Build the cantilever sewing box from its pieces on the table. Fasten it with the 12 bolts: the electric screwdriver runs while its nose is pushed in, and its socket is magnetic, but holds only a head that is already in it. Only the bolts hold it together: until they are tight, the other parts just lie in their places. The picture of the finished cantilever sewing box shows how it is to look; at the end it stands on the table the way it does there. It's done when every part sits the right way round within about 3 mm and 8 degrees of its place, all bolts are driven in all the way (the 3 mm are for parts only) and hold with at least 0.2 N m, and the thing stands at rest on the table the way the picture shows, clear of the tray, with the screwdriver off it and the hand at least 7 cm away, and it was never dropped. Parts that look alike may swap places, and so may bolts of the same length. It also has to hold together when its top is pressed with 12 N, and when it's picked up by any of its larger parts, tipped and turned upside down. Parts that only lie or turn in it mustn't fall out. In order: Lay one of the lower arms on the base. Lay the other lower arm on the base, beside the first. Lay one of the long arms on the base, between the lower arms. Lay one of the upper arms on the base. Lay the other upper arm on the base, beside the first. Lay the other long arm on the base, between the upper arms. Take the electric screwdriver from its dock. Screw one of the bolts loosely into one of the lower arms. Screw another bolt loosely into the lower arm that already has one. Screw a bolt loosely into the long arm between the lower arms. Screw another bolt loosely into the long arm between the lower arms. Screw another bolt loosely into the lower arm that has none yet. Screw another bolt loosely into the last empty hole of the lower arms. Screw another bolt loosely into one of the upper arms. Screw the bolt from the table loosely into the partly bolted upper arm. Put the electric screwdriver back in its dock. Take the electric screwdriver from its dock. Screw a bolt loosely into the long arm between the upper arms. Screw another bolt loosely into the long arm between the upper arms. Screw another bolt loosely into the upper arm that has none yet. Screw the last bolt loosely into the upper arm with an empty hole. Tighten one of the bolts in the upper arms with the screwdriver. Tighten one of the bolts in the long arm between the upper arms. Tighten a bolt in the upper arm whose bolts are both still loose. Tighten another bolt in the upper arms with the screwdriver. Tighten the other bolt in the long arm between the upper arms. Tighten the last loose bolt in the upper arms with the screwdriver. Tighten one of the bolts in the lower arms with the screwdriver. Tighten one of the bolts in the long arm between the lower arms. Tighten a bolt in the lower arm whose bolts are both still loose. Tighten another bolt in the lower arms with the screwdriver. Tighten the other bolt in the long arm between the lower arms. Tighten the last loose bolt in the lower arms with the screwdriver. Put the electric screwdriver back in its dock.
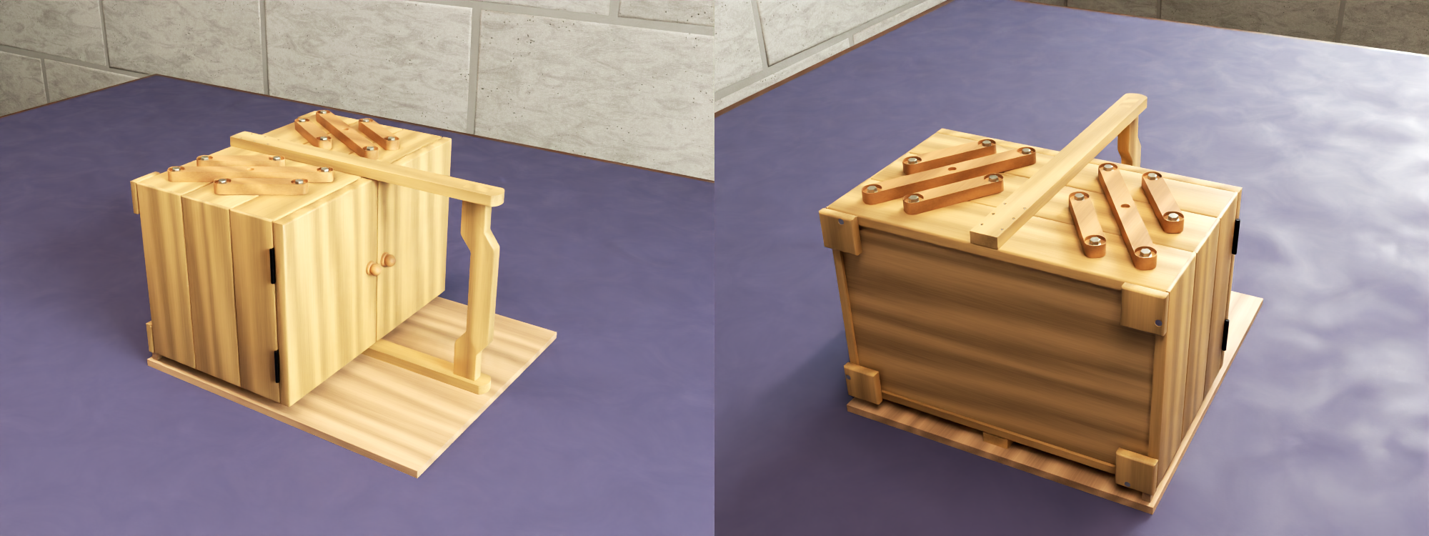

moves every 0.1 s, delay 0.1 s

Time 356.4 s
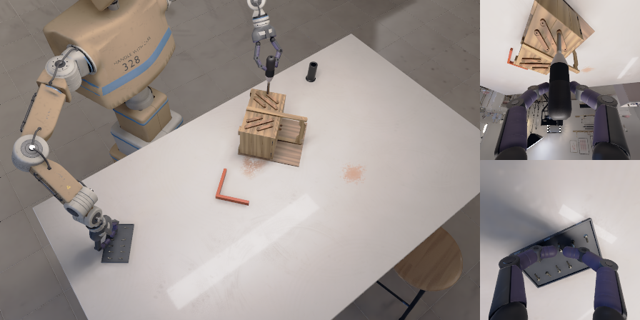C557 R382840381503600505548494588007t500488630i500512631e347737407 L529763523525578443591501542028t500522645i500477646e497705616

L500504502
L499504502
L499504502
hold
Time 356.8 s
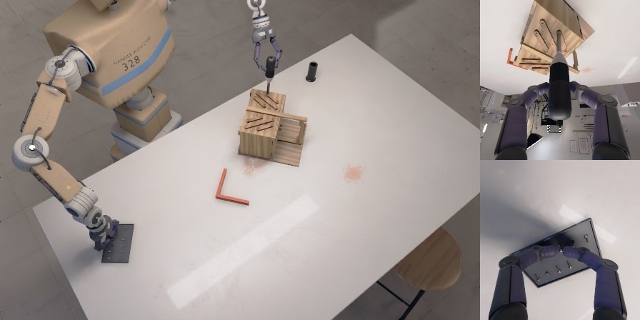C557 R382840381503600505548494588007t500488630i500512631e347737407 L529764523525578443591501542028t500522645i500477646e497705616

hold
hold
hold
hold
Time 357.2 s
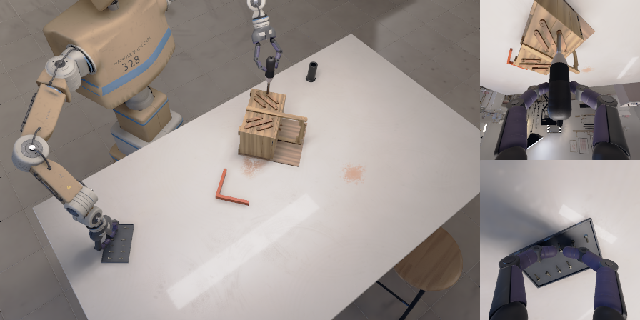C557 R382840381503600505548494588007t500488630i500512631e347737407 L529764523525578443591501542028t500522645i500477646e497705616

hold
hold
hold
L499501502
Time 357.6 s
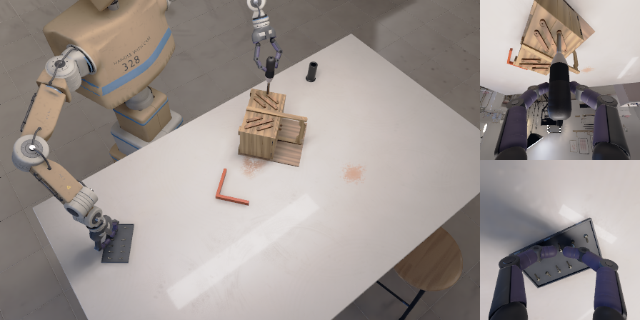C557 R382840381503600505548494588007t500488630i500512631e347737407 L529764523525578443591501542028t500522645i500477646e497705616

L499499502
L499498502
L499497502
L499496502
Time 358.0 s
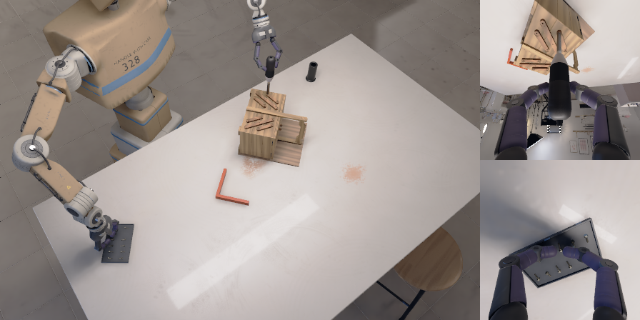C557 R382840381503600505548494588007t500488630i500512631e347737407 L529763523525579443591501542028t500522645i500477646e496705616

L499494502
L499491501
L499488501
L499490502
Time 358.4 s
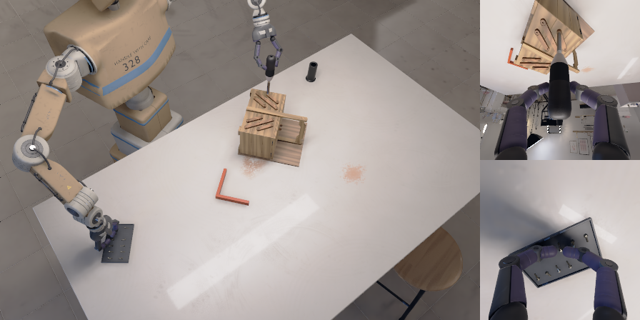C557 R382840381503600505548494588007t500488630i500512631e347737407 L529761523525579444591501542028t500522645i500477646e496704616

L499492502
L500493501
L500495501
hold
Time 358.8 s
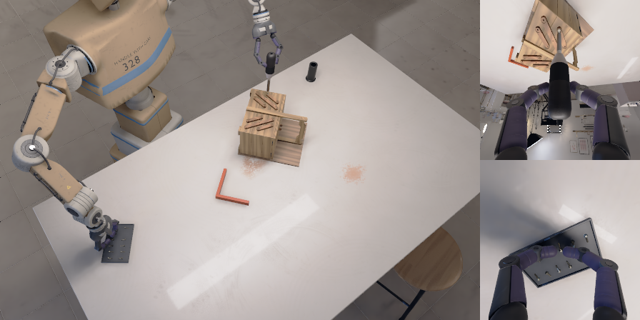C557 R382840381503600505548494588007t500488630i500512631e347737407 L529759523525579444591501542028t500522645i500477646e496703615

hold
hold
hold
hold
Li500541477
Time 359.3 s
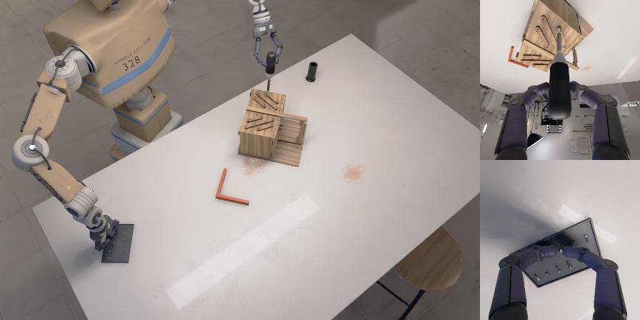C557 R382840381503600505548494588007t500488630i500512631e347737407 L529758523525579444591501542028t500522645i500477646e496703615

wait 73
R500499501
R500501501500501500500
R500502501
R499502501
R499503501
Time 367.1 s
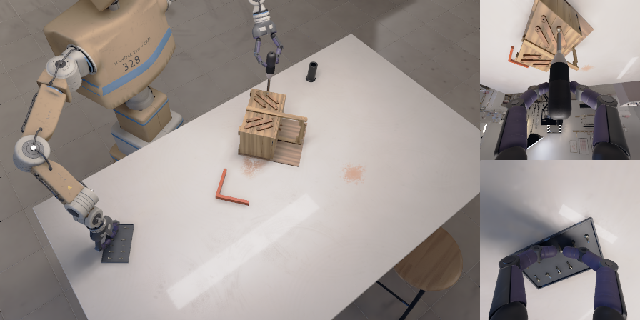C557 R382841381503600505548494587007t500488630i500512631e347738407 L529758523525579444591501542028t500522645i500477646e496703615

R500502501
R500502501
R499502502
R499502502
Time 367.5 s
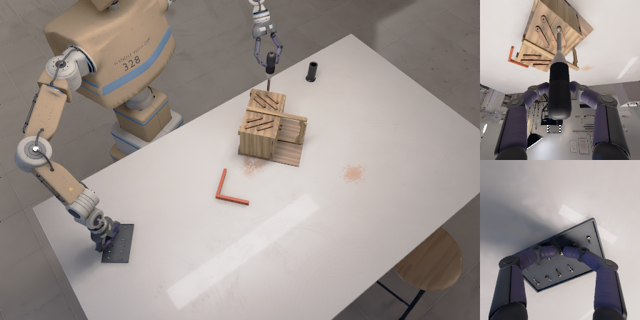C557 R382843381503600505548494587007t500488630i500512631e348739407 L529758523525579444591501542028t500522645i500477646e496703615

R499498501
hold
R499498501
hold
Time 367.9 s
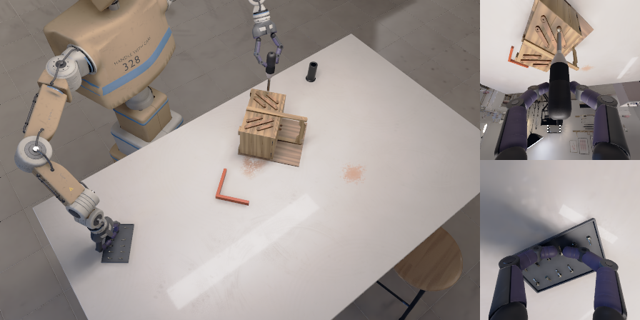C557 R382843381503600505548494587007t500488630i500512631e348739407 L529759523525579444591501542028t500522645i500477646e496703615

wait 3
R500501502
R500503502t500505500i500495500
Rt500504501
R499502502
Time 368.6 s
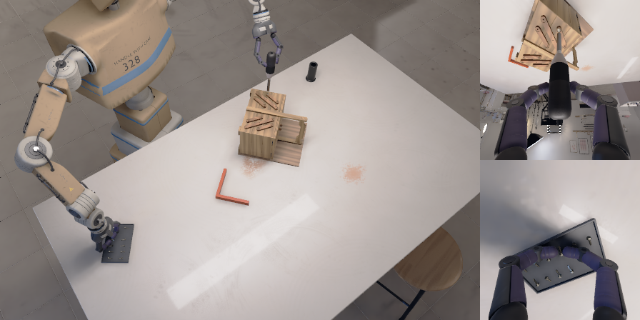C557 R382843381503600505548494587005t500489629i500511630e348739407 L529758524525579444591501542028t500522645i500477646e496703615

Rt500502502i500496501
Rt500498501i500499500
Rt500500499i500496498
Rt500500499
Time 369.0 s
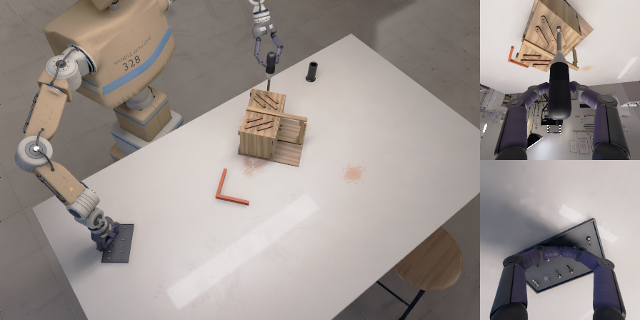C557 R382843381503600505548494587000t500492629i500507630e348739407 L529759524525579443591501542028t500522645i500477646e496703615

Rt500502500i500496498
R499500501
R499496501
R498491501t500502500i500495498
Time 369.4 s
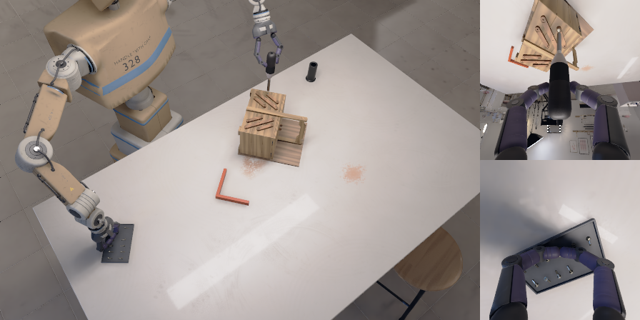C557 R382843381503600505548494587000t500492628i500507629e348739407 L529759524525579444591501542028t500522645i500477646e496703615

R499487501t500503499i500494498
R500487501t500504498i500493497
R500491501t500505497i500493496
Rt500506497i500492495
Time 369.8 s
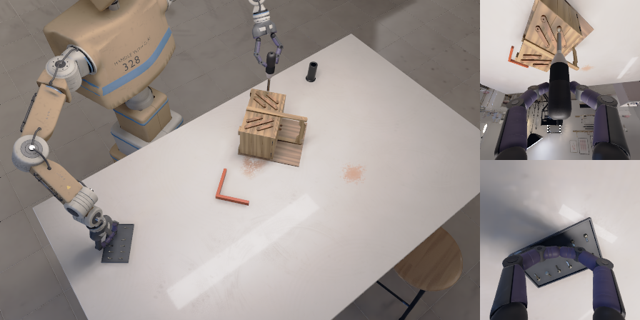C557 R382839381503600505548494587000t500492629i500506630e346737407 L529758523525579444591501542028t500522645i500477646e496703615

Ri500491495
hold
Rt500504497i500493496
Rt500502498i500496497
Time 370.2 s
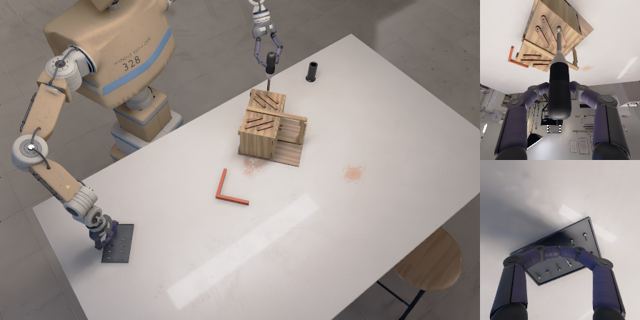C557 R382839381503600505548494587000t500493629i500506630e346737407 L529758523525579444591501542028t500522645i500477646e496703615

Ri500496498
Rt500503498
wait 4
R499493501 L499496502
R500487502500500499500 L499494502
R505480508502498497500 L496491500
R510475515504496494500 L492489498500501500500
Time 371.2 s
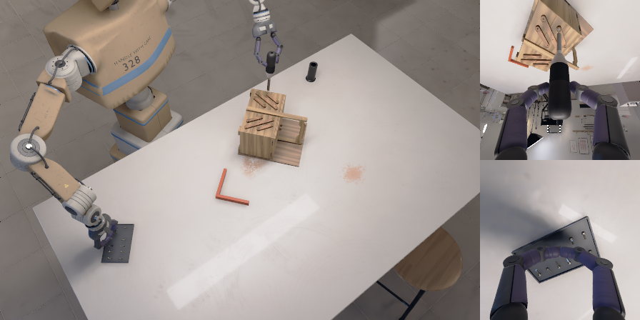C557 R382835381504600506548493587000t500493629i500506630e344735407 L529757523525579444591501542028t500522645i500477646e495702615

R518476526505493489500 L486490494500503500500
R525481536507491485500 L480492491500504500500
R528484540508489483500 L476492489500505500500
R527485541508489483500 L474492488500506500500
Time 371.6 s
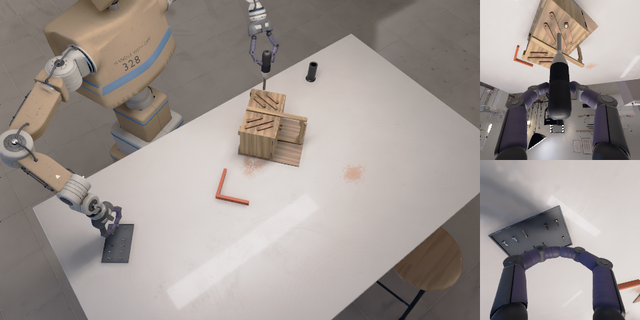C557 R391827391517598513537481591000t500493629i500505630e337733409 L523754520523579443592501538028t500522645i500477646e495700614

R526485541507489482500 L473493488500506500500
R526485542507490481500 L472492488500506500500
R526485542506491480500 L472491488500506500500
R526484542506491480500 L472491487500506501500
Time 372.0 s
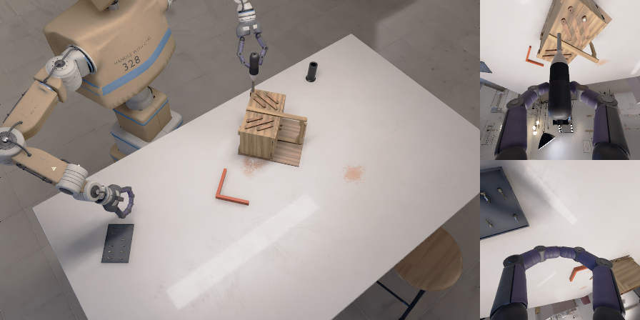C557 R404822409538588527515465592000t500493629i500505630e331733411 L512752515518579442595501530028t500522645i500477646e495698610

R527484542505491479500 L472492487500506501500e497490486
R528484542504491479500 L472493487500506500500
R527484541503492479500 L473493488500506500500
R528485542503493478500 L473493489500506500500
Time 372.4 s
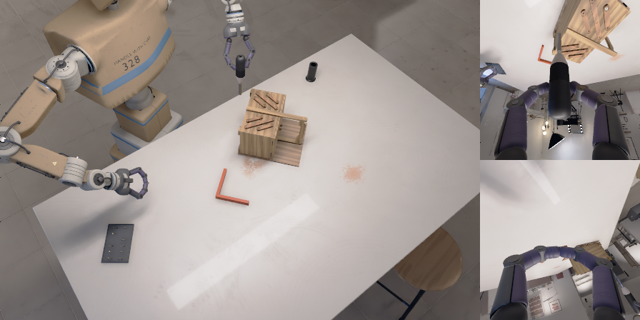C557 R417815427558572539491459591000t500493629i500505630e328734412 L499749508513580441598501522028t500522645i500477646e493694604

R528486540503494478500t500503498 L473493489500506500500
R529487538502494478500e520512494 L473492488499506500500
R529487538502495478500i500497499 L473492488499505500500
R529486539501496478500 L472492488499505501500
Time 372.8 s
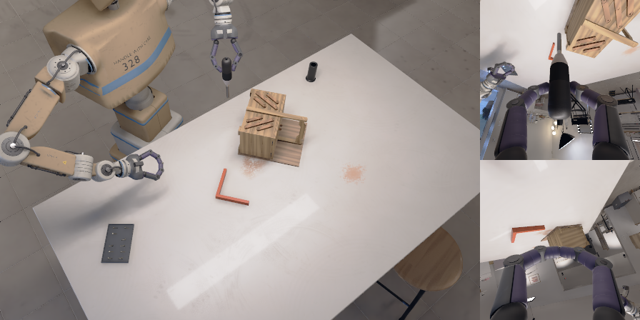C557 R430809444573550547469462587000t500494629i500505630e333738410 L487747502507579440599500513028t500522645i500477646e492691598

R528486541501497478500 L472492488499506501500
R527486541501498478500 L472492487499506500500e493491483
R527486541500499478500 L473493487500506500500
R528486542500500477500 L473493488500506500500
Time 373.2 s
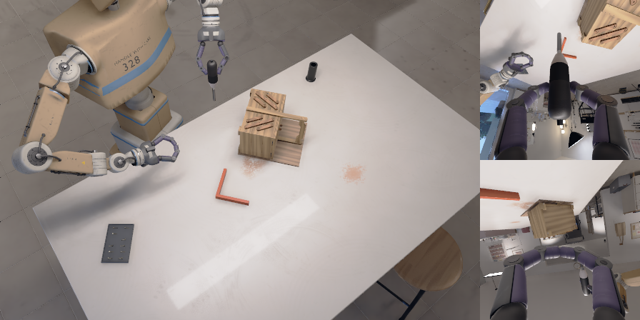C557 R446801463582521553452476584000t500494629i500505630e349752410 L473744495501579439600501503028t500522645i500477646e488686589

R528487542500500478500 L477496490499505500500
R528487544500501478500 L480500492499504500500
R524488539500502480500e536538524 L488505496
R521489534500502482500 L494508499499501500500
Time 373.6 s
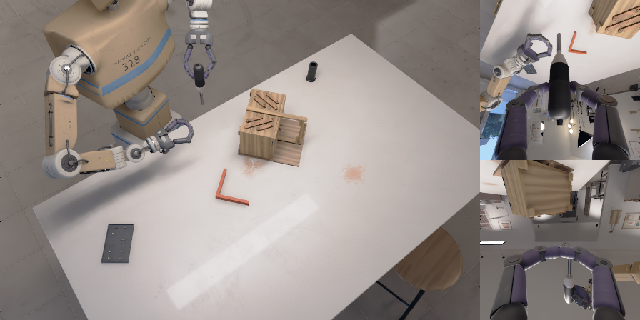C557 R457795479585497553447491584000t500494629i500505630e361764415 L464743491498579439600501497028t500522645i500477646e487686584

R515492525500502487500t500503498 L498508501499501500500
R509494516500502492500 L499505502
R503497508t500503498i500497499
R500499503
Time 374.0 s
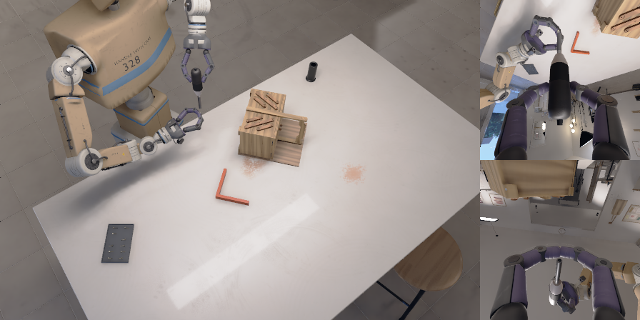C557 R464791489583480551448502585000t500494629i500505630e371775423 L463747490497578438600501496028t500522645i500477646e487688583

hold
hold
hold
hold
hold
hold
Lt500473488
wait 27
L499498501500499500500
L499499501500495500500
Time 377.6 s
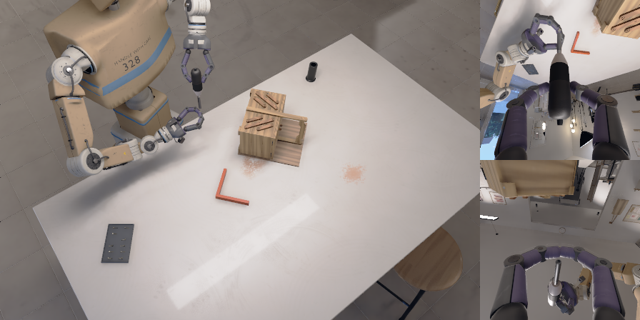C557 R464791490584479551449502586000t500494629i500505630e371775424 L463747490497578438600501496028t500522645i500477646e487688583

L498499502501490500500
R499498501 L497499502501483500500
L496500501500477500500
L497500500499480499500e481486483
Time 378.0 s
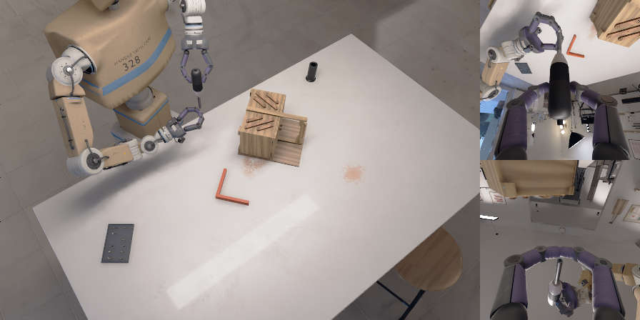C557 R464791490584479551449502586000t500494629i500505630e371775424 L463748490509579439599501516028t500522645i500477646e482683577

L498500501499486499500
L499499502499492500500
hold
hold
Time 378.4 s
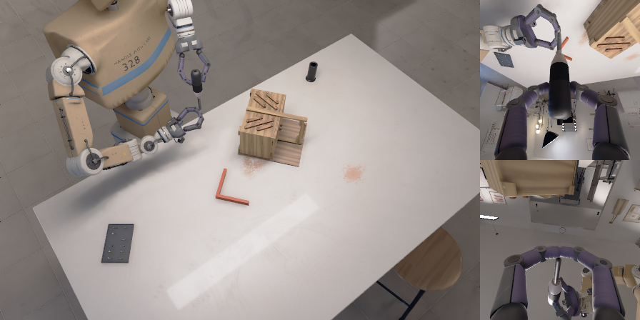C557 R464791490584479551449502586000t500494629i500505630e371775424 L463748490521578441594501534028t500522645i500477646e478680574

hold
hold
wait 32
L500499502
L500501502
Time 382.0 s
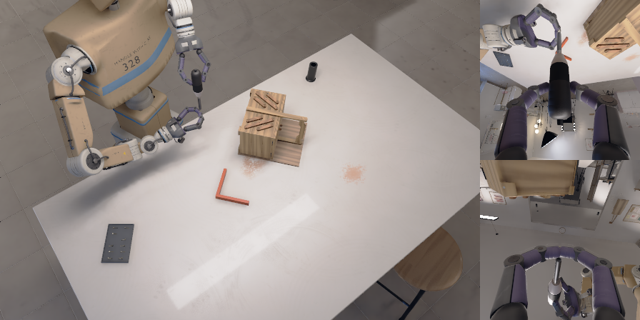C557 R464791490584479551449502586000t500494629i500505630e371775424 L463749490521578441594501534028t500522645i500477646e478681574

L499502502
L499502501
L499502502
L499501502
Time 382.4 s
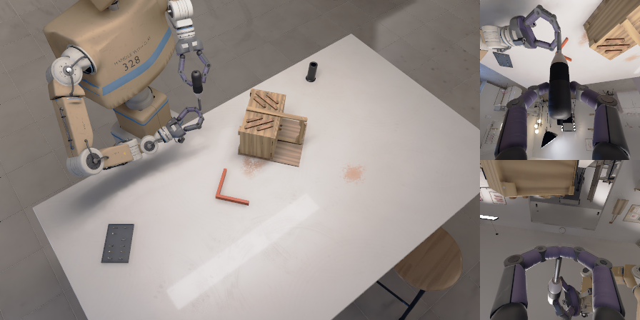C557 R464791490584479551449502586000t500494629i500505630e371775424 L463750490521578441594501534028t500522645i500477646e478681574

L500501502
hold
L499499501
L499499501
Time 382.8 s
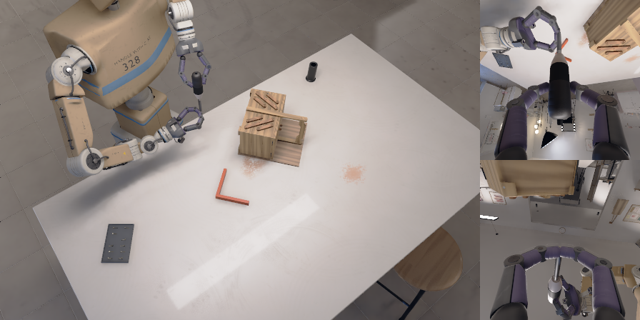C557 R464791490584479551449502586000t500494629i500505630e371775424 L463751490521578441594501534028t500522645i500477646e479682573

L499499502
L498499502
hold
L498498501
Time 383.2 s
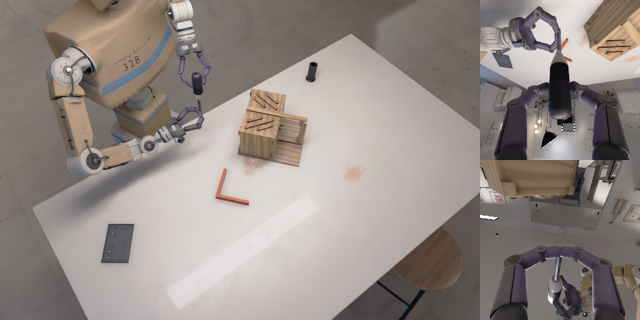C557 R464791490584479551449502586000t500494629i500505630e371775424 L463752490520578441594501534028t500522645i500477646e479682573

L499498501
hold
L500499502
L500499502
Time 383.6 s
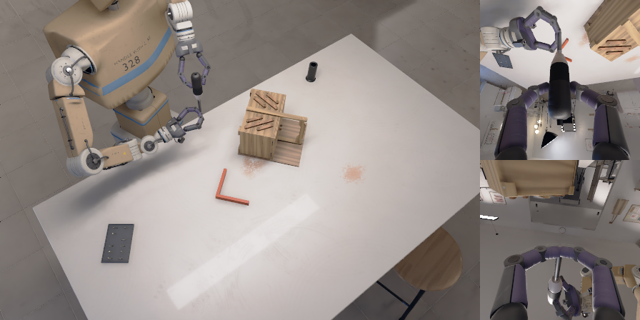C557 R464791490584479551449502586000t500494629i500505630e371775424 L463752490521578441594501534028t500522645i500477646e479682573

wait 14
Rt500503497
hold
hold
hold
hold
hold
Ri500498500
hold
hold
hold
hold
hold
hold
hold
hold
hold
hold
hold
L500499502
Rt500502499i500499500
Rt500501500i500499500
Rt500498500i500502500
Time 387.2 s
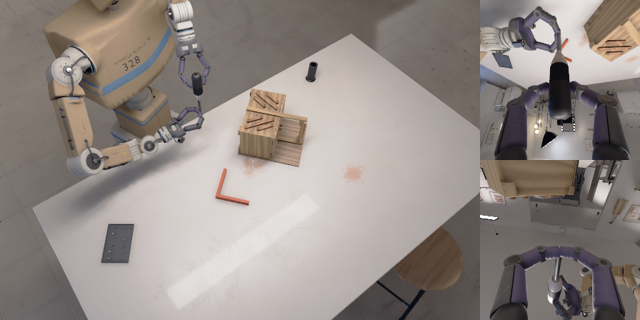C557 R464791490584479551449502586000t500494629i500505630e371775424 L463752490521578441594501534028t500522645i500477646e479682573

Rt500495500i500504500
Rt500491501i500509500
Rt500491501i500509500
Rt500492501i500506500
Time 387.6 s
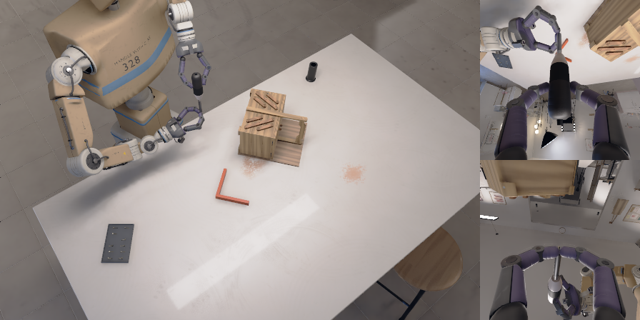C557 R464791490584479551449502586006t500488630i500510631e371775424 L463752490521578441594501534028t500522645i500477646e479682573

Rt500497500i500502500
Rt500501500
Rt500503500
R497500500 L500498502
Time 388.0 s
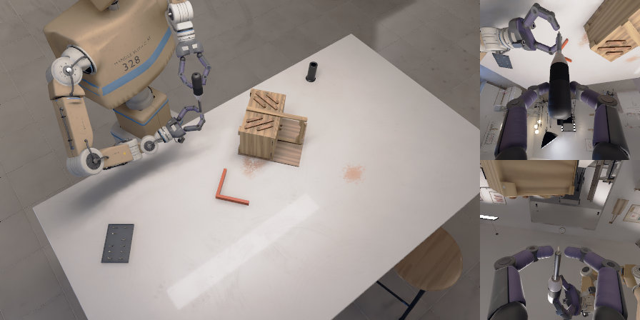C557 R464791490584479551449502586015t500483630i500514631e371775424 L463752490521578441594501534028t500522645i500477646e479682573

R491501497 L502496503
R483504489499500502500t500501499i500498499 L507495504
R476507480498500506500t500503498i500495498 L512495506
R472509471496501511500t500505497i500492496 L517495508
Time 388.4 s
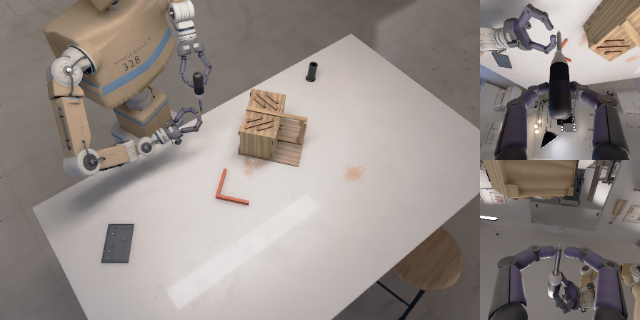C557 R460792487584481551449502586012t500485630i500514630e367774422 L465752491520578441594501534028t500522645i500477646e480682574

R471511463494502516500t500506497i500491495e467462475 L523493509500499500500
R472512458493502520500t500505498i500493496 L527492511
R474512457493502521500t500498503i500505504 L530492512500499500500
R474512457492503521500 L531491512500499499500
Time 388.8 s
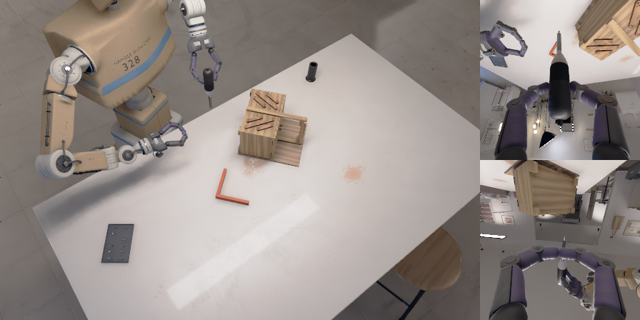C557 R448798471587505549451497587000t500491627i500505626e352759412 L474750494521578442594501534028t500522645i500477646e485684581

R474512455492503522500i500506504 L531490512500499499500
R475512456492503522500 L530491512e506504519
R476513458492504521500 L531493512500499500500
R476513458492504521500 L532494513499498500500
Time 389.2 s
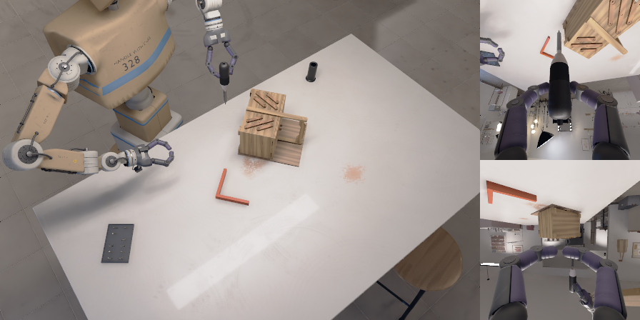C557 R436805451583537542458492590007t500488630i500512631e336742410 L488747498522579442594500535028t500522645i500477646e488687590

R476513457491505521500 L532496513
R476513457491505521500 L532498512
R476515456491505522500 L532500512500499499500
R477515455491506522500 L531501512
